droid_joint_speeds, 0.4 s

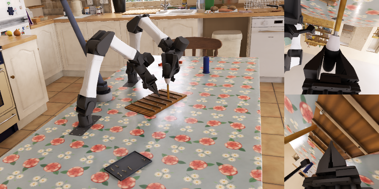R joints 65 23 105 29 110 -54, 316 41 792, 46 20 -86, -78 -37 -50, 0. L joints 22 10 117 -4 19 -31, 377 6 914, -10 -98 -17, 99 -10 0, 36. Camera 767 -1321 1389, -34 86 -38, 94 34 -7

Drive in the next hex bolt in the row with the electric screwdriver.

[0.00, 0.00, 0.00, 0.00, 0.00, 0.00, 1.00, 0.00, 0.00, 0.00, 0.00, 0.00, 0.00, 0.55]
